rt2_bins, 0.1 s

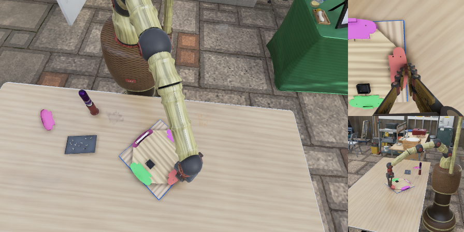R 717 339 49, 0 0 -100, 64 77 0, 9. Base. Camera 858 241 959, -45 4 -89, -7 99 8

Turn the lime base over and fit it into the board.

0 128 128 127 129 128 127 242 128 128 128
